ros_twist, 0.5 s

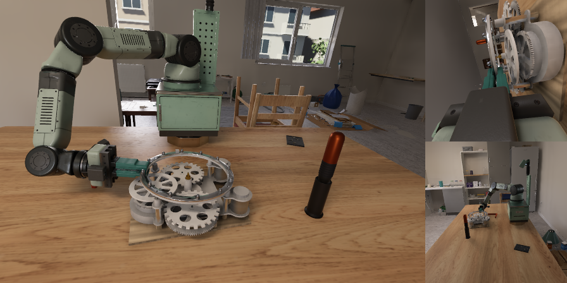R 445 -134 870, 13 99 -5, 1 -5 -100, 9. Camera 930 -52 1158, -90 16 -40, 15 99 6

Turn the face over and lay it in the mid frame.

twist: {linear: {x: -0.002, y: -0.001, z: -0.019}, angular: {x: 0.08, y: 0.01, z: 0.00}}
gripper: {position: 0.000}
